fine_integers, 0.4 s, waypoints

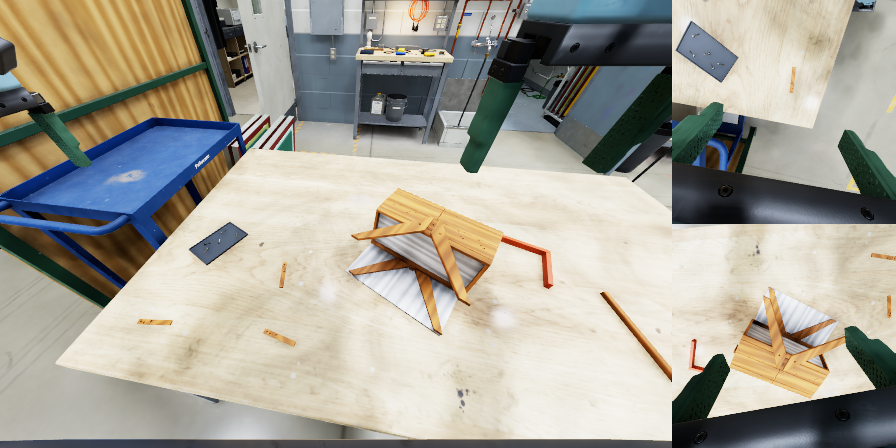R 390 -187 440, 0 0 -100, 0 100 0, 110. L 439 386 380, 0 0 -100, -99 17 0, 110. Base. Head 0 45. Camera 200 1 543, 71 0 -71, 0 -100 0
38988,-18709,44026,-72,-31402,60,11000,43854,38580,37952,20244,-24009,-20,11000,0,0,0,-4,7870

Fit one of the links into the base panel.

38914,-18740,44101,-60,-31413,55,11000,43806,38515,38032,20243,-23997,-53,11000,2163,4535,854,-4,7870
